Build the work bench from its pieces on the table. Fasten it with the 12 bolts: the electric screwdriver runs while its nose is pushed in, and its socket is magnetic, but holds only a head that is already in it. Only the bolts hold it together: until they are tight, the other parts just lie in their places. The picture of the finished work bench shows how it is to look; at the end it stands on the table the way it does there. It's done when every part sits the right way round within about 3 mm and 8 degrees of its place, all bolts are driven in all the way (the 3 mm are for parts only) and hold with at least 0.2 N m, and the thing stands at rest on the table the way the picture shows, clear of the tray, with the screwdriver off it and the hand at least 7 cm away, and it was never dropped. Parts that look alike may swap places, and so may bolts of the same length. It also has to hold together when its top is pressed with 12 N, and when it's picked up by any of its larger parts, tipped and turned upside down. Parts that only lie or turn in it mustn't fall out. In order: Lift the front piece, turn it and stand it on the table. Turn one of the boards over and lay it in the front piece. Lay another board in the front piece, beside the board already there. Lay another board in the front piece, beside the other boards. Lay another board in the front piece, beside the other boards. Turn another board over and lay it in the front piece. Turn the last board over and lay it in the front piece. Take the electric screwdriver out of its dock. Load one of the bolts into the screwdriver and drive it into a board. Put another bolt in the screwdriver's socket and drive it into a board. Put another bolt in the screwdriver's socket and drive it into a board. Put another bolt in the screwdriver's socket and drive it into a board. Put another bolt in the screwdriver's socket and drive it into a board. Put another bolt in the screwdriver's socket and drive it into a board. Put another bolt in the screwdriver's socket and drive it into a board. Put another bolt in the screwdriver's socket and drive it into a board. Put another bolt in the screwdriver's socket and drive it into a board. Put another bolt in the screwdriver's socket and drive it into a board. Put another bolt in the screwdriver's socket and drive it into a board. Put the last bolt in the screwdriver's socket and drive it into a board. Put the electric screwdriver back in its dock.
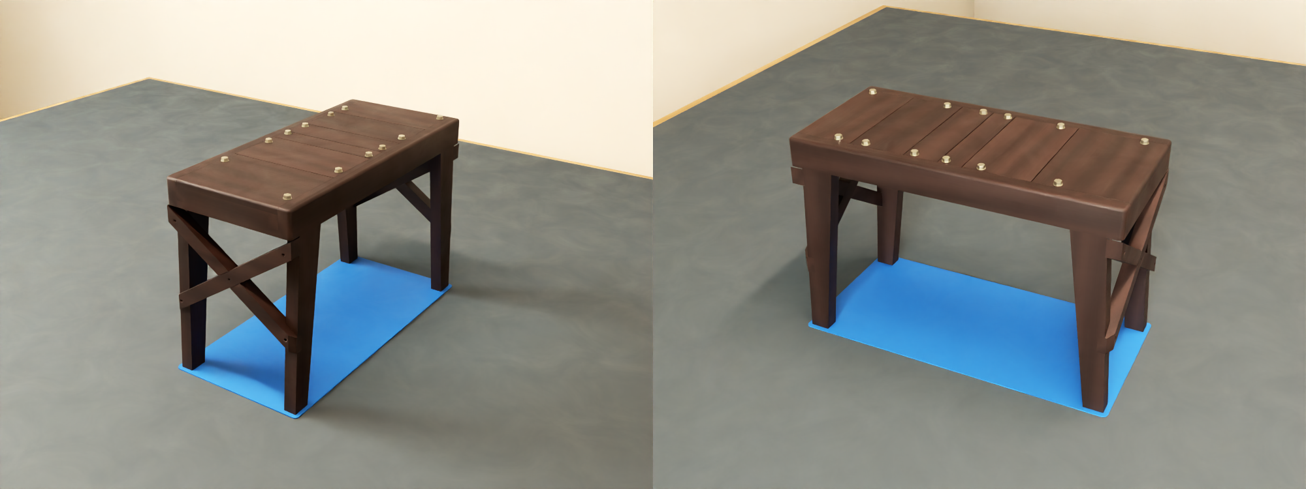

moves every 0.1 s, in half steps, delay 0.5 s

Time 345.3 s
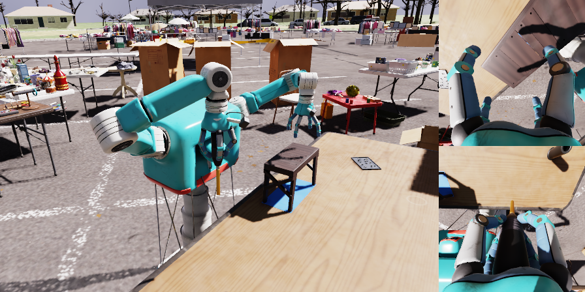C523 R489591445500600500401500487028t500479623i521500623m500521623r480500623e421568434 L585616554500600500433500426124t500569623i569500623m500431623r432500623e589575624

R451496499500510500500i466499477m503468479r532499478 L479498458500510500500 B464495401
R457494501500508500500i466499477m503468479r532499478 L479496465500508500500 B463494396
R468494504500506500500i466499477m503468479r532499478 L482496474498506499500 B462493394
R478494504500504500500i466499477m503468478r532499478 L485498484498504499500 B461491392
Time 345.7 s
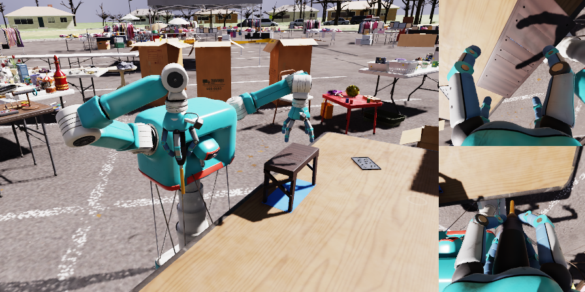C523 R459592451500600500400500505028t500479623i521500623m500521623r480500623e389568452 L573616540499600500420500440124t500569623i569500623m500431623r432500623e589574608

R482494504i466499477m503468478r532499478 L485498489500504500500 B461490389
R485494504499502502500i466499477m503468479r532499478 L488496493 B462488390
R490496500i466498477m503468479r532498478 L492498494 B463487390
R496496499i466498477m503468479r532498478 L496498499 B463486391
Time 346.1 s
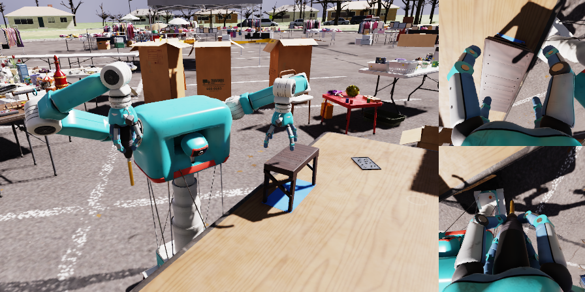C523 R416592468500600500406500533028t500479623i521500623m500521623r480500623e349570488 L550616523500600500407500464124t500569623i569500623m500431623r432500623e582574584

R497494500i466498477m503468479r532498478 B464484394
R500494497500498500500i466498477m503468479r532498478 L499496504 B466482398
R503496492i466498477m503468479r532498478 L504498505500498500500 B468480402
R508496489500498500500i466498477m503468479r532498478 L508498506500496500500 B470479405
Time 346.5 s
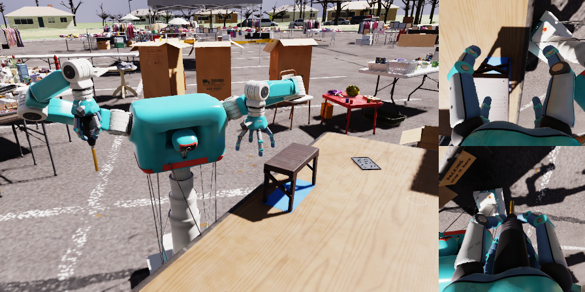C523 R381592497500600500417500556028t500479623i521500623m500521623r480500623e322571533 L524616515500600500401500489124t500569623i569500623m500431623r432500623e571574566

R508494489500496500500i466498477m503468479r532498478 L511498508500496500500 B472478411
R509494487500494500500i466498477m503468479r532498478 L515498511500496500500 B475476419
R513496482500494500500i466498477m503468479r532498478 L517498510500494500500 B478474426
R514496478500494500500i466498477m503468479r532498478 L519498509500494500500 B481473433
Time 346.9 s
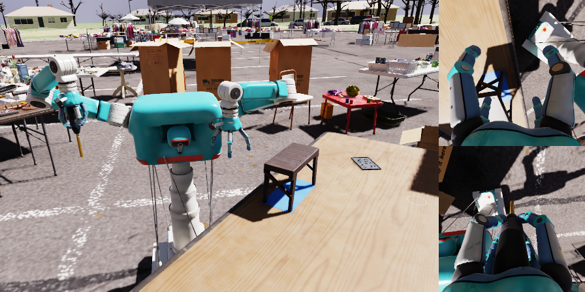C523 R358591528500600500431500572028t500479623i521500623m500521623r480500623e309571575 L502616515500600500401500511124t500569623i569500623m500431623r432500623e560574554

R515494479500494500500i466498477m503468479r532498478 L522498511500494500500 B485472441
R515494479500494500500i466498477m503468479r532498478 L525498513500492500500 B489471450
R516496475500492500500i466498477m503468479r532498478 L526498512500492500500 B492470460
R520498470500490500500i466498477m503468479r532498478 L531496512500492500500 B493469474
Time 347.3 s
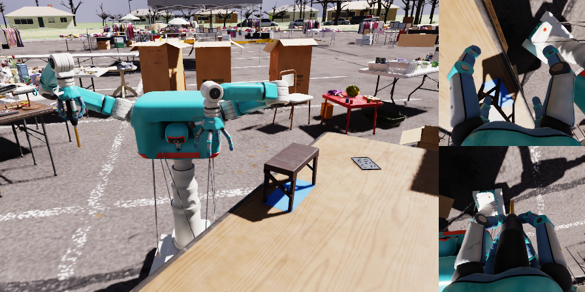C523 R347591551500600500441500581028t500479623i521500623m500521623r480500623e307571603 L488617519500600500403500524124t500569623i569500623m500431623r432500623e553574548

R526496464500490500500i466498477m503468479r532498478 L538496515500490500500 B486468486
R525492469500490500500i466498477m503468479r532498478 L537496517500490500500 B475468488
R515490493i466498477m503468479r532498478 L521494518 B471470480
R500494510497500500500i466498477m503468479r532498478 L501494508 B480470477
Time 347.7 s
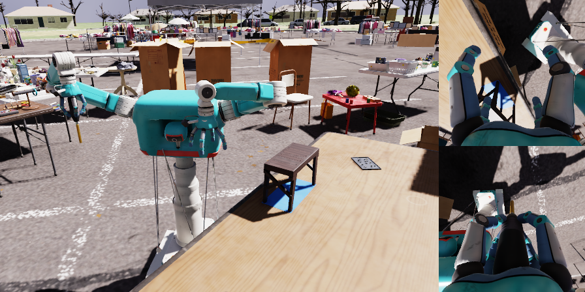C523 R344591560500600500445500584028t500479623i521500623m500521623r480500623e308570614 L484617521500600500404500529124t500569623i569500623m500431623r432500623e551574545

R496500502i466498477m503468479r532498478 B491470478
R498500489i466498477m503468479r532498478 L497504488 B496470485
R511496485501496498500t501523487i466498477m503468479r532498478 L516496505500496500500e514494515 B497471503
R531490478500492500500t501523487i466498477m503468479r532498479e516490467 L542492521499492502500 B497470515
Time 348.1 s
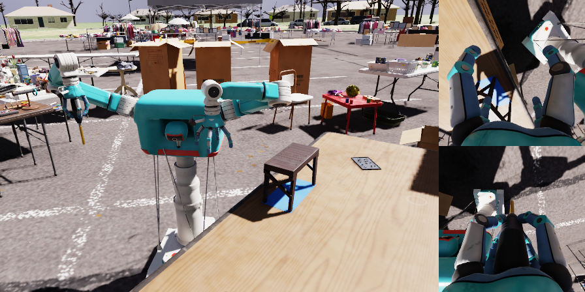C523 R351591559500600501439499579028t500479623i521500623m500521623r480500623e312569613 L493617531500600500402500522124t500569623i569500623m500432623r432500623e560574559

R536492471499490502500t501523487i466498477m503468479r532498479 L544496522499490502500 B497471521
R526496472500492500500t501523487i466498477m503468479r532498479 L532500514500492500500 B497471527
R521498478500494500500t501523487i466498477m503468479r532498479 L528498513500492500500 B497472532
R518494486500494500500t501523487i466498477m503468479r532498479 L523496512 B496473532
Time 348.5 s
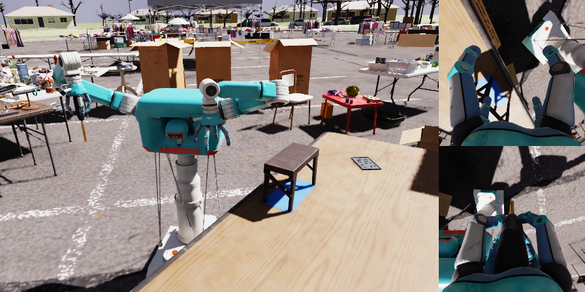C523 R348592564500600501442500581028t500479623i521500623m500521623r480500623e312569618 L488617531501600500403501525124t500569623i569500623m500432623r432500623e558573557

R515494493t501523487i466498477m503468479r532498479 L516496509500496500500 B496475535
R515494496t501523487i466498477m503468479r532498479 L512496507 B497476535
R511496495497498500500t501523487i466498477m503468479r532498479 L512498504 B498477542
R519496491500496500500t501523487i466498477m503468479r532498479 L520496510500496500500 B498478552
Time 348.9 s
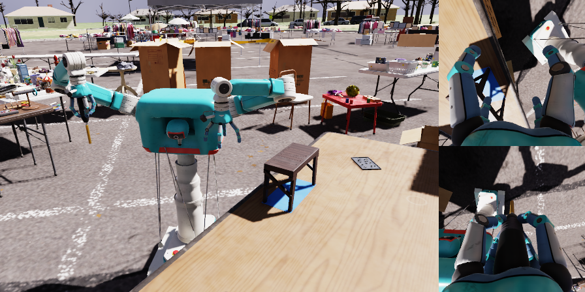C523 R359592553500600501432499573028t500479623i521500623m500521623r480500623e317567601 L503617539500600499401500512124t500569623i569500623m500432623r432500623e569574573

R528494488500494500500t501523487i466498477m503468479r532498479 L527496517500494500500 B497480556
R527494490500494500500i466498477m503468479r531498479 L523498516500496500500 B497482556
R520494497i466498477m503468479r531498479 L515498511500498500500 B498485556
R513496499i466498477m503468479r531498479 L512496507500498500500 B499487561
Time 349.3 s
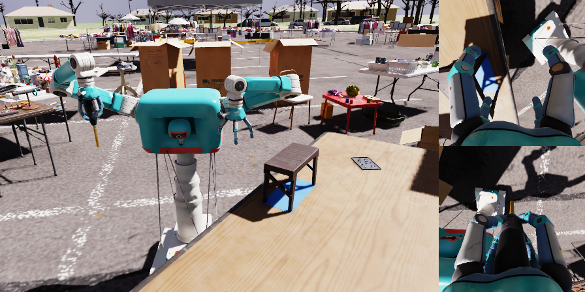C523 R371592543500600501423500563028t500479623i521500623m500521623r480500623e323567585 L516617548500600499400500499124t500569623i569500623m500432623r432500623e577574591

R520496497500498500500i466498477m503468479r531498479 L516496512500496500500 B499488568
R527494497500496500500i466498477m503468479r531498479 L520496517500496500500 B500491573
R526494502500496500500i466498477m503468479r531498479 L519498519500496500500 B500493573
R520496502498496499500i466498477m503468479r531498479 L514498515 B501496576
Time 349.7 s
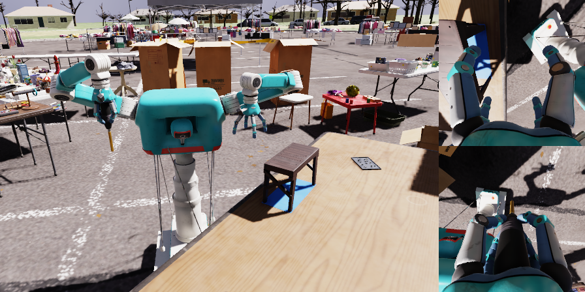C523 R392592531500600501411499546028t500479623i521500623m500521623r480500623e337566563 L533617566500600499402500479124t500569623i569500623m500432623r432500623e584575620

R519496504i466498477m503468479r531498479 L514496515500498500500 B502498578
R519494504500498500500i466498477m503468479r531498479 L514496515 B502500581
R518494506500498500500i466498477m503468479r531498479 L511498515500496500500 B502503583
R514494508500498500500i466498477m503468479r531498479 L509498514 B502505583
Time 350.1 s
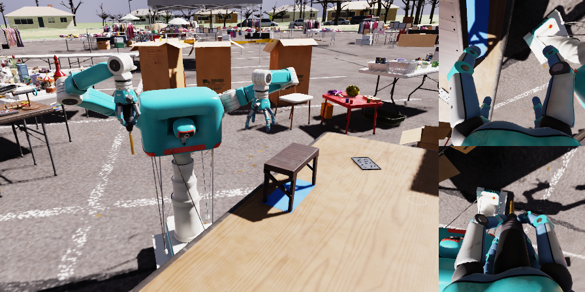C523 R418591524500600501403499526028t500479623i521500623m500521623r480500623e357566542 L547616589500600499410500457124t500569623i569500623m500432623r432500623e583575655

R513496509i466498477m503468479r531498479 L511498513 B502508584
R511496508i466498477m503468479r531498479 L509496511 B502510585
R510496510500498500500i466498477m503468479r531498479 L508496513 B502513584
R507496510i466498477m503468479r531498479 L506496509 B501516582
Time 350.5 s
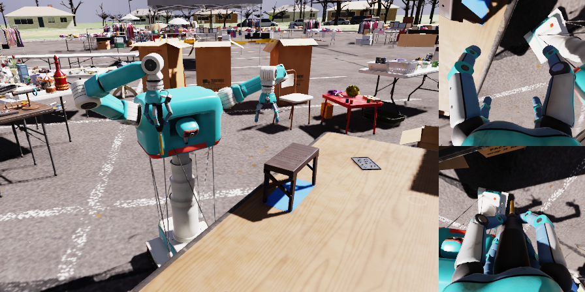C523 R448592522500600501400500500028t500479623i521500623m500521623r480500623e385565523 L557617617500600499423500436124t500569623i569500623m500432623r432500623e574576691

R503496510498500499500i466498477m503468479r531498479 L506498505 B501519579
R499494509498502499500i466498477m503468479r531498479 L506498505 B500522579
R500494510500502500500i466498477m503468479r531498479 L507498507 B500524577
R500494510i466498477m503468479r531498479e501492506 L507496507502502501500 B500527578
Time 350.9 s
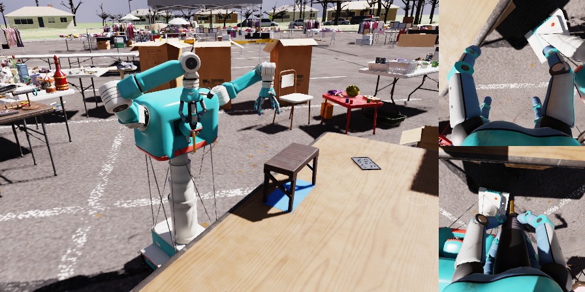C523 R480592528500600501403500474028t500479623i521500623m500521623r480500622e419565511 L559616649500600499443500418124t500569623i569500623m500432623r432500623e553576724

R503496512i466498477m503468479r531498479 L503496512 B500530581
R507496515i466498477m503468479r531498479 L501498516500500500500 B501532582
R504494515i466498477m503468479r531498479 L498496516 B503535584
R504494515500498500500i466498477m503468479r531498479 L498496516500498500500 B505537583
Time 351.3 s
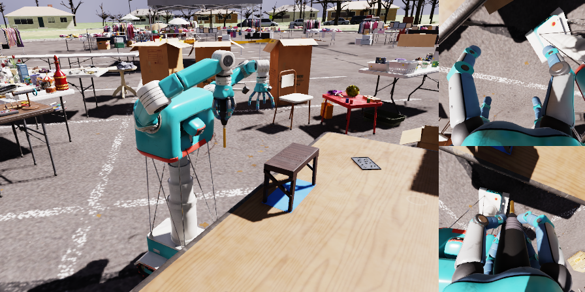C523 R507592541500600500413500451028t500479623i521500623m500521623r480500622e452565508 L554617678500600499466500406124t500569623i569500623m500432623r432500623e528577748

R500496510500500500500i466498477m503468479r531498479 L505498511500500500500 B506540570
R487496491500506500500i466498477m503468479r531498479 L516498492500506500500 B506542556
R481494479500508500500t501524486i466498477m504468479r531498479 L523496482500508500500 B506545551
R485494484500508500500i466498477m504468479r531498480 L521496488500506500500 B506547549
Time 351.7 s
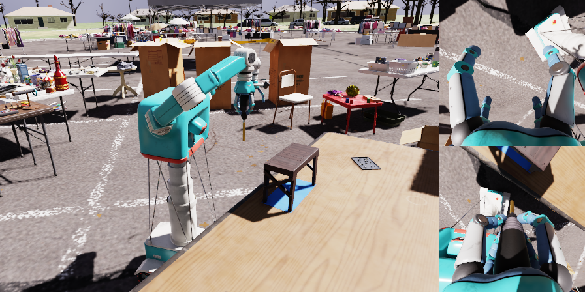C523 R528592560499600500427500431028t500479623i521500623m500521623r480500622e485563515 L541617704500600500489500401124t500569623i569500623m500432623r432500623e495577765

R491496496i466498477m504468479r531498480 L516498499500504500500 B505549547
R493496500500502500500i466498477m504468479r531498480 L508498503501504498500 B504551544
R492494497500504500500i466498477m504468479r531498480 L506496502501504498500 B504553539
R491494496500504500500i466498477m504468479r531498480 L510496500500504500500 B504555535
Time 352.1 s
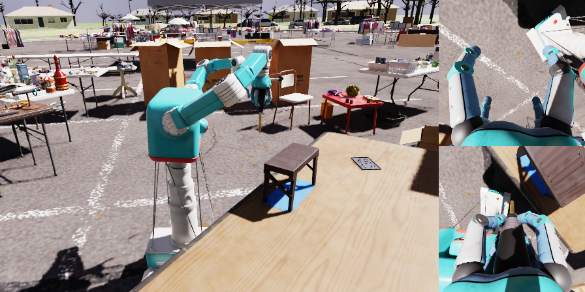C523 R545592583499600500446500416028t500479623i521500623m500521623r480500622e514563526 L523617726500600500513500401124t500569623i569500623m500432623r432500623e466577772

R494496495500504500500i466498477m504468479r531498480 L512498501 B503557532
R494496495i466498477m504468479r531498480 L509498501500504500500 B502559529
R492494494500502500500i466498477m504468479r530498480 L507496500 B502561524
R492494494500504500500i466498477m504468479r530498480 L510496500500504500500 B501562519
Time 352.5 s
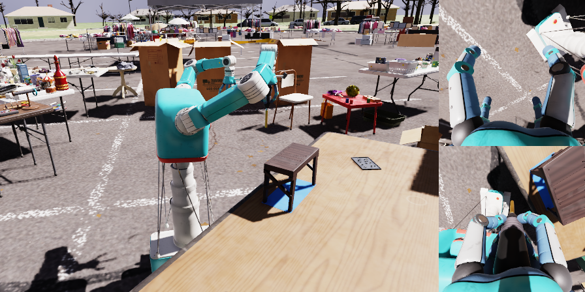C523 R554592602499600500461499408028t500479623i521500623m500521623r480500622e536563539 L509617739500600500529500404124t500569623i569500623m500432623r432500623e444577772

R496496492500504500500i466498477m504468479r530498480 L513498499500504500500 B501564515
R493496490501504498500i466498477m504468479r530498480 L510496497500504500500 B500565516
Ri466498477m504468479r530498480 L502496501 B500566510
R495494494500504500500i466498477m504468479r530498480 L509498501500504500500e508492499 B499567505
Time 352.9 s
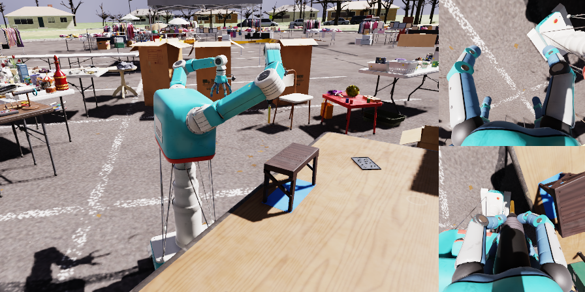C523 R559592617499600500473499404028t500479623i521500623m500521623r480500622e551563551 L497617748500600500541500409124t500569623i569500623m500432623r432500623e428577770

R493494490i466498477m504468479r530498480 L508496499 B499568504
R493494490500502500500i466498477m504468479r530498480 L505494496 B498569504
R495496496i466498477m504468479r530498480 B498569500
R496494492500502500500i466498477m504468479r530498480 L507498498500504500500
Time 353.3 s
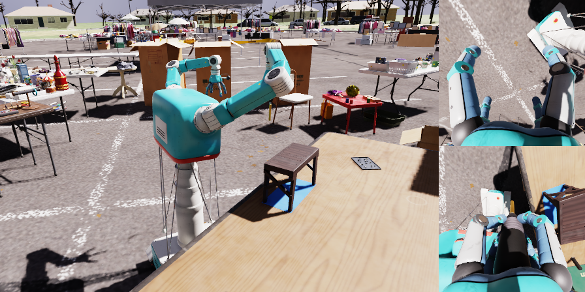C523 R561592626500600500479500402028t500479623i521500623m500521623r480500622e559563559 L490617752500600500547500412124t500569623i569500623m500432623r432500623e420577768

R495494489i466498477m504468479r530498480 L505496496 B504569498
R496496495500502500500i466498477m504468479r530498480 B516569499
R503498502i466498477m504468479r530498480 L509500504 B524569488
R510500490499504502500i466498477m504468479r530498480 L528502498500504500500 B520568481
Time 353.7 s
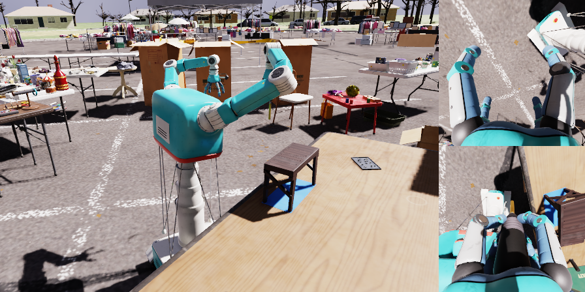C523 R561592628499600499481499402028t500479623i521500623m500521623r480500622e561563560 L489617754500600500549500413124t500569623i569500623m500432623r432500623e419576768

R500494470500506500500i466498477m504468479r530498480 L523494485500506500500 B509568478
R485488469501506498500t501524486i466498476m504468479r530498480 L510490483501506498500 B502568472
R489490475501504498500t501524486i466498476m504468479r530498480 L511496485 B501567474
R504500498500500500500t501524486i466498476m504468479r530498480 L501500498 B503565483
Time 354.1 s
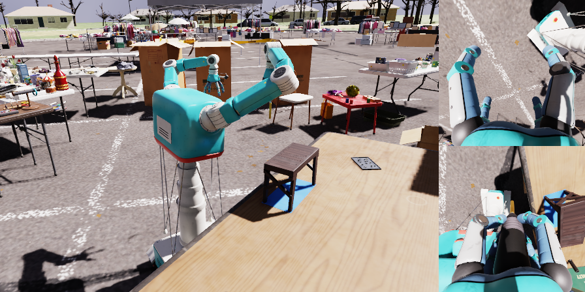C523 R565591634500600499483499402028t500479623i521500623m500521623r480500622e570563567 L490616758500600500550500413124t500569623i569500623m500432623r432500623e422576770

R505498504500500500500i466498477m504468479r530498480 L506502502 B507564462
R497494470500506500500i466498477m504468479r530498480 L526494484500506500500 B509564445
R490494443500512500500t501524486i466498476m504468479r530498480 L542492469500512500500 B511562433
R492496447500512500500t501524486i466498476m504468479r530498480 L545498469500512500500 B513560426
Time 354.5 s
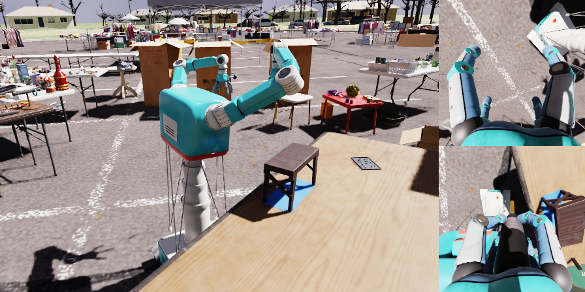C523 R569591627500600500475500403028t500479623i521500623m500521623r480500622e569563561 L504616756500600500543500410124t500569623i569500623m500432623r432500623e434576774

R495496459500510500500t501524486i466498476m504468479r530498480 L540500475500510500500 B515558418
R494496464500508500500t501524486i466498476m504468479r530498480 L533498475500508500500 B518556411
R490494466500506500500t501524486i466498476m504468479r530498480 L524496473501506498500 B519553407
R491494471500506500500t501524486i466498477m504468479r530498480 L520498475500506500500 B521550403
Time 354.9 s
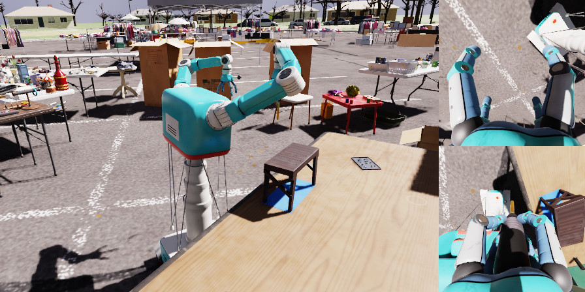C523 R572591621499600500468499405028t500479623i521500623m500521623r480500622e566564552 L516616755500600500536500407124t500569623i569500623m500432623r432500623e453576778

R490494473t501524486i466498477m504468479r530498480 L515496476500504500500 B523547397
R493496473500504500500t501524486i466498476m504468479r530498480 L512496474500504500500 B525543394
R493496473500504500500t501524486i466498476m504468479r530498480 L510498473500504500500 B526540391
R490494476t501524486i466498476m504468478r530498480 L506496475 B528536390
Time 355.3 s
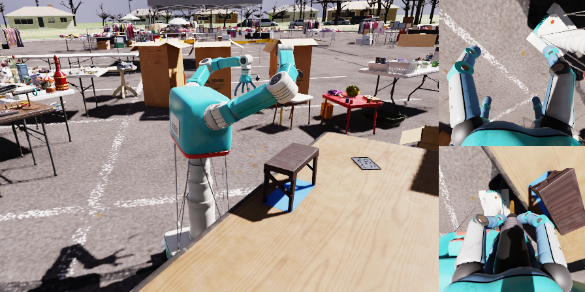C523 R571592599500600500447500415028t500479623i521500623m500521623r480500622e551566532 L548616742500600500514500401124t500569623i569500623m500432623r432500623e492576779

R493496480500502500500t501524486i466498476m504468478r530498480 L504496478501502498500 B528532389
R493496483t501524486i466498477m504468479r530498480 L500496480 B529529388
R493496483t501524486i466498476m504468479r530498480 L497498480500502500500e504492488 B530525389
R493494485t501524486i466498476m504468479r530498480e485500497 L496498485 B531521390
